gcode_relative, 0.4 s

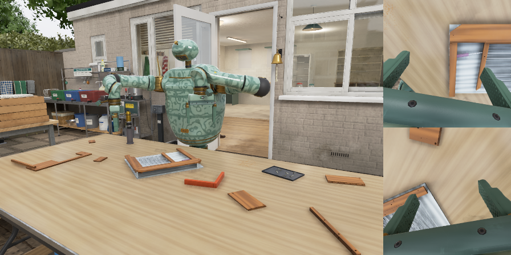R 547 -164 923, -1 0 -100, -68 -73 1, 92. L 441 300 981, 0 0 -100, 71 -71 0, 110. Base. Camera 1472 947 1182, -81 -55 -19, -56 83 -2

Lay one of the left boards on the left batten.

T1 G91 G1 X58.8 Y-23.9 Z-51.4 A0.5 B-0.1 C-17.6 S89.0
